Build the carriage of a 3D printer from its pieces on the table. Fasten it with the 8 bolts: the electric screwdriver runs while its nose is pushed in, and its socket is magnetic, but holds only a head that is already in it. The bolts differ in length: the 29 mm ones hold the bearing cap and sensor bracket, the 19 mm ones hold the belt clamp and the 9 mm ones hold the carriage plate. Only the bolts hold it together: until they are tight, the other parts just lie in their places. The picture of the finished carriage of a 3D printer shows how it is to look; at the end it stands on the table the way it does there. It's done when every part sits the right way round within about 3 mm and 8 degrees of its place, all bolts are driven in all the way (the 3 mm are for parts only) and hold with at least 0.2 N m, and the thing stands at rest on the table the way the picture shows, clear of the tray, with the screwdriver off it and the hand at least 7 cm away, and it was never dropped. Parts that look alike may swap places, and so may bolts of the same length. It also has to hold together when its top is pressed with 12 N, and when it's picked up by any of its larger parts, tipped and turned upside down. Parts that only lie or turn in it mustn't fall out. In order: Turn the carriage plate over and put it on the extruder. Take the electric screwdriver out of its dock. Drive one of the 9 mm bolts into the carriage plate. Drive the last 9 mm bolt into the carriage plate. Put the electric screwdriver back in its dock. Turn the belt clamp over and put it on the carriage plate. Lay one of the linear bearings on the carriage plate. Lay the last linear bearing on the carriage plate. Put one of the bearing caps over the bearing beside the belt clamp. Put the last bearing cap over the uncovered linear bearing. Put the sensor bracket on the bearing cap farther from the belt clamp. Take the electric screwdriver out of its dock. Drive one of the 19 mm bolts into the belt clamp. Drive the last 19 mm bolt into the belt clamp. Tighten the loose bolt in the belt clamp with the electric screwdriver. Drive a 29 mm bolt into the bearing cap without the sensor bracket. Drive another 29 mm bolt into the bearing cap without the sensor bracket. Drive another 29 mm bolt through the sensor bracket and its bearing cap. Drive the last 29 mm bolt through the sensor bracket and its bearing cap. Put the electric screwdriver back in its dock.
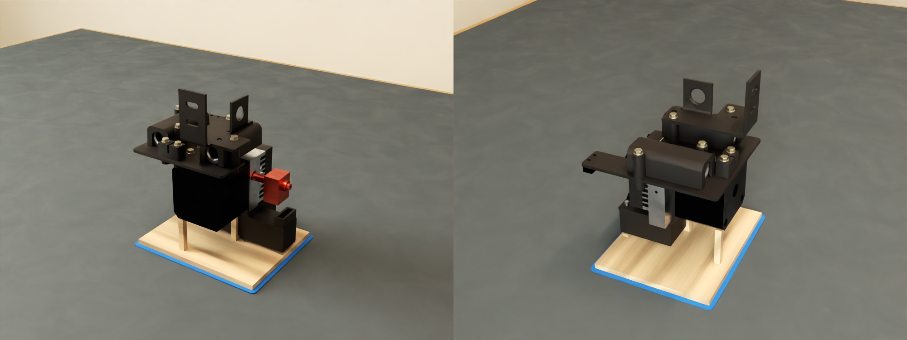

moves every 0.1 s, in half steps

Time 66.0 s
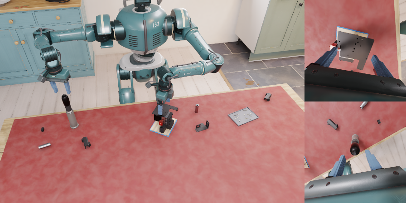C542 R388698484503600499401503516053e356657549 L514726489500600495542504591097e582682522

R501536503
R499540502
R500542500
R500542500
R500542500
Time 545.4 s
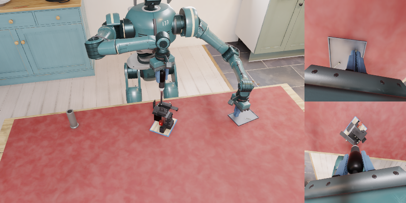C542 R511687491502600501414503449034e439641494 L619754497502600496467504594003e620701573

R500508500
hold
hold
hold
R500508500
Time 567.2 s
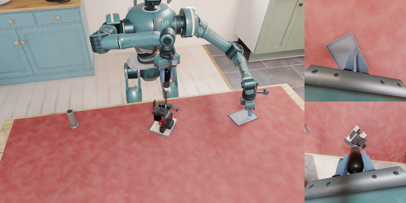C542 R516679481503600500414503449034e445635495 L639746491525597499478504402008e623695569

R500502500
hold
hold
hold
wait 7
L500502500
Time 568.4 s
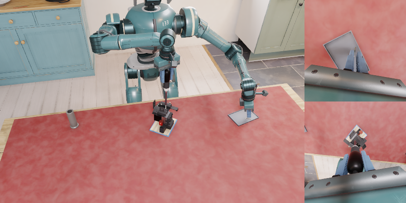C542 R516679481503600500414503449034e445635495 L638747490524597498478504403008e623696570

L500506500500502500500
L500510500
L500512500500502500500
L502512501500502500500
L502510501
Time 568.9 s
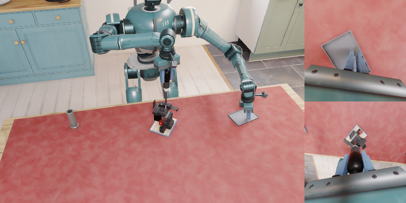C542 R516679481503600500414503449034e445635495 L638750490524597498476504403008e622696570

L500510500
L500510500
L500510500
L500508500
L500506500
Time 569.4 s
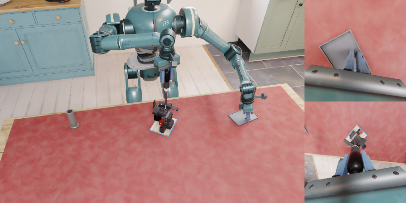C542 R516679481503600500414503449034e445635495 L638752490524597498476504403008e622697569

L500504500
L500504500
L500504500
L500504500
L500504500
L500506500
L500500500
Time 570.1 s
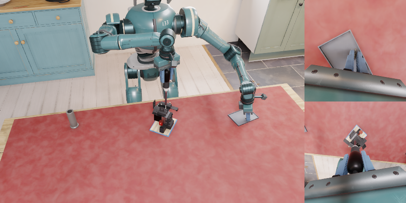C542 R516679481503600500414503449034e445635495 L638753490524597498476504403008e621698569

hold
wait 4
L500500500500500500497
L499500502
L499500502500500500503
L500500500
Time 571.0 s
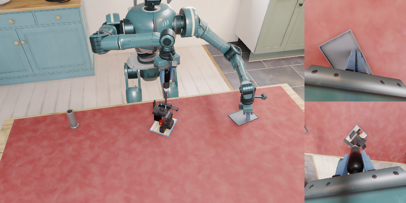C542 R516679481503600500414503449034e445635495 L638753490524597498476504403003e622698570

L500500500500500500497
hold
hold
L500500500500500500509
hold
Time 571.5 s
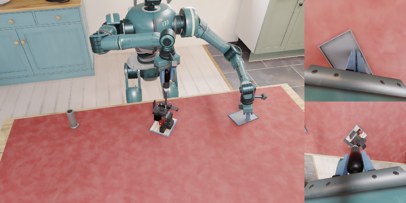C542 R516679481503600500414503449034e445635495 L638753490524597498476504403002e622698569

hold
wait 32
R500500500
R500504500
R498506499
R498504499
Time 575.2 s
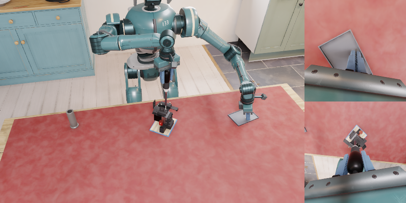C542 R516680481503600500414503449034e444636495 L638753490524597498476504403003e621698569

R500502500
R499502502
R499502502
R500502500
R500502500
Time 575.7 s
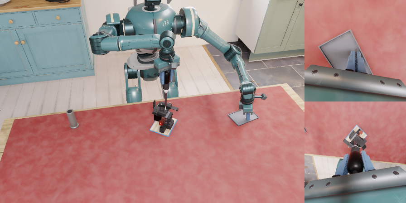C542 R516681481503600500414503449034e444636495 L638753490524597498476504403003e621698569

R500504500
R500504500
R500506500
R500508500
R502510501
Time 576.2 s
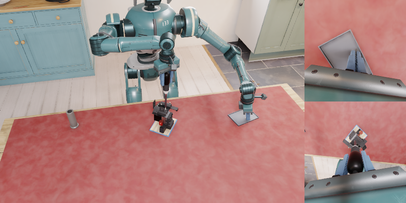C542 R516684481503600500414503449034e444637494 L638753490524597498476504403003e621698569

R502510501
R499508502
R499506502
R500506500
R500506500
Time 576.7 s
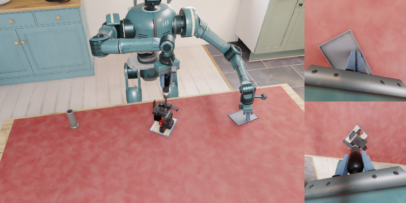C542 R516686481503600500414503449034e444638494 L638753490524597498476504403003e621698569

R500504500
R500498500
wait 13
R500500500
R500506500
R500510500
R500512500
